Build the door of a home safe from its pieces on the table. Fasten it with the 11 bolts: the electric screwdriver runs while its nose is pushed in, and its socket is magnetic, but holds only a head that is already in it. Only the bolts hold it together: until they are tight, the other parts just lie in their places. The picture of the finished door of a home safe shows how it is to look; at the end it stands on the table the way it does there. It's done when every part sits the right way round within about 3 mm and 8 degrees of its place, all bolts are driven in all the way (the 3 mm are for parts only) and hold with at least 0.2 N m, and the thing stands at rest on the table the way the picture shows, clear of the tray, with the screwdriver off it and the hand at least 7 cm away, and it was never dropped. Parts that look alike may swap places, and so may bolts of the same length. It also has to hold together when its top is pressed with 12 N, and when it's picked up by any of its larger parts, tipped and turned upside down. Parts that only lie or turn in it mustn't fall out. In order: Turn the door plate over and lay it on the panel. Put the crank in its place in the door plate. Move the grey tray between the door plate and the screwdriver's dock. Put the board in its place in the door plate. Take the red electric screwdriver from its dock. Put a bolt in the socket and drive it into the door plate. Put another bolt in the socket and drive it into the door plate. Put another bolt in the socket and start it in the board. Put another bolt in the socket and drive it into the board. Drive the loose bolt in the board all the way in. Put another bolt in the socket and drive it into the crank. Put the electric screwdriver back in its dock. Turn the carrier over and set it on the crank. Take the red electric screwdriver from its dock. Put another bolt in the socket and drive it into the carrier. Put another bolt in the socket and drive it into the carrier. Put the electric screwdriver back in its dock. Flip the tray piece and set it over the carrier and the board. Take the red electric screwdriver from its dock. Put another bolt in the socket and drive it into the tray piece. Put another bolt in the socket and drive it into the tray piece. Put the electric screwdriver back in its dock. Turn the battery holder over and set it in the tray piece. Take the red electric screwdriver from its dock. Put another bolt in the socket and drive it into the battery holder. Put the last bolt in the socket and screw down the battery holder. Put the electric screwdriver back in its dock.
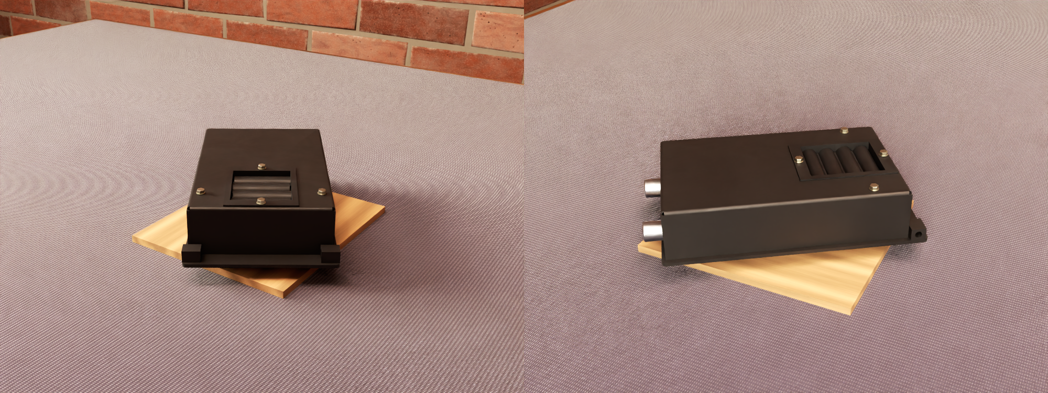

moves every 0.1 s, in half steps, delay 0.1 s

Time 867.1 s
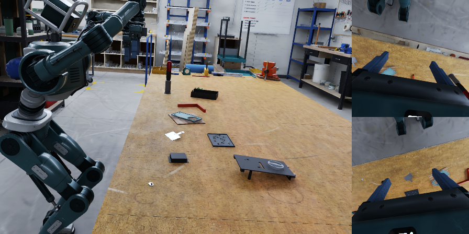C518 R459550596500600499498501600110e433528535 L438565684499600500498500600110e381516733

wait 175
L500500507500498500500
L501498517499494497500
L503498528498490496500e481512514
L503498538496488495500
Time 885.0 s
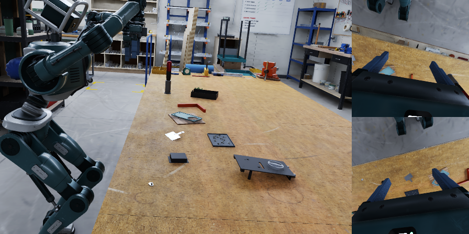C518 R459550596500600499498501600110e433528534 L438565687501600499495501600110e381517734

L503498545494486494500e470522521
L501500553493482496500
L501504560492480494500e462534528
L500510565492480494500e461540529
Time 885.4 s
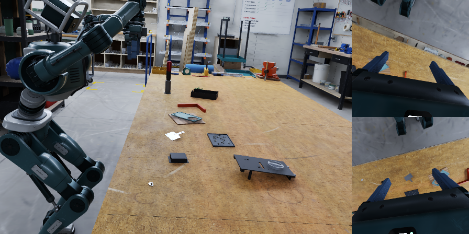C518 R459550596500600499498501600110e433528535 L439565699506600494481507598110e372525741

L497518565489480495500e463550531
L496526564488480497500
L497534558487482498500e475568531
L500542550486484500500
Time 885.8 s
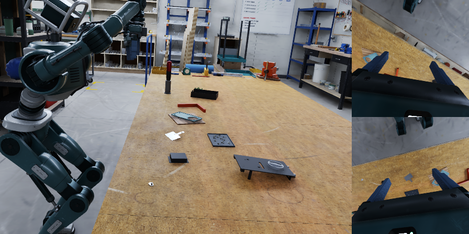C518 R459550596500600499498501600110e433528534 L438570712510599486469516594110e367534746

L504550541486486500500e493576524
L510558528484490502500e504578519
L516560513486496503500e518578517
L523562498489500505500e533576512
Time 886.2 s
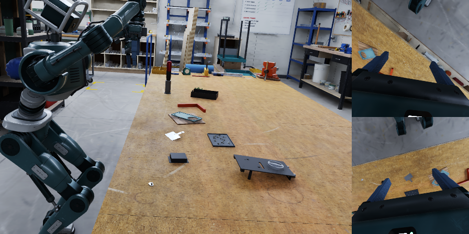C518 R459550596500600499498501600110e433529534 L439581719511596475461527588110e365551752

L527560484491506506500
L532560473494510506500e555568500
L537552462497512505500e564558494
Re499504502 L539544452499516504500e570544489
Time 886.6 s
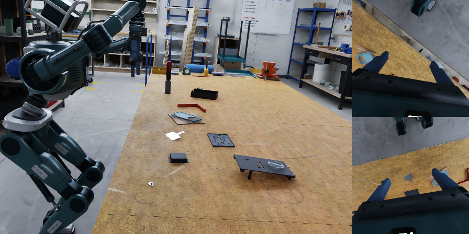C518 R459549596500600499498501600110e433528534 L446594715505595469464531588110e374567753

L541534446505518503500e575532485
L543526442511520502500e581522479
L540518443512520501500e575506478
L533516450514518500500e568500478
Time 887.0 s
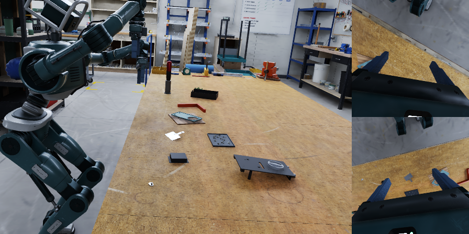C518 R459550596500600499498501600110e433528534 L456602702498597474478525594110e394575749

L533508454516518498500e564492475
L529502457517516497500e558486474
L524500463519514496500e550482476
L522500471517514497500e543480476
